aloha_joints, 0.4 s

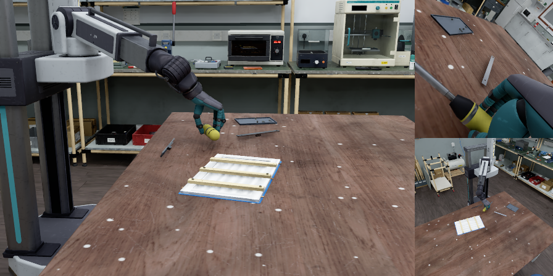R joints 42 77 130 38 -66 -79, 588 -334 806, 0 1 -100, 91 42 1, 27, tips 16 23 122, 21 65 123, 4 65 123, -12 65 120, -28 61 108. Torso joints 645. Base. Camera 702 -1774 1165, -8 96 -26, 100 8 0
[0.728, 1.341, 0.130, 0.658, -1.148, -1.383, 0.29, 0.016, 0.023, 0.122, 0.021, 0.065, 0.123, 0.004, 0.065, 0.123, -0.012, 0.065, 0.120, -0.028, 0.061, 0.108, 0.645, 0.000, 0.000, 0.000]

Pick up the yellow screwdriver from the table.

[0.729, 1.414, 0.121, 0.640, -1.207, -1.335, 0.13, 0.018, 0.062, 0.104, 0.020, 0.044, 0.116, 0.005, 0.050, 0.117, -0.012, 0.059, 0.118, -0.028, 0.060, 0.108, 0.645, 0.000, 0.000, 0.000]
